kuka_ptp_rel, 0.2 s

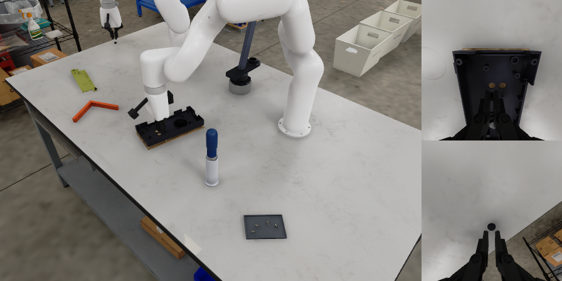R joints -37 26 -46 124 30 41 -149, 122 -808 52, 0 0 -100, 71 -71 0, 11. L joints 37 23 3 118 -2 39 28, 453 -4 57, 0 0 -100, -23 -97 0, 5. Camera 1011 800 818, -54 -52 -66, -70 72 0

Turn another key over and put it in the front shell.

L: PTP_REL {A1 -0.10, A2 1.78, A3 -0.08, A4 -1.56, A5 -0.07, A6 0.32, A7 -0.14}
L: GRIP(0.0)
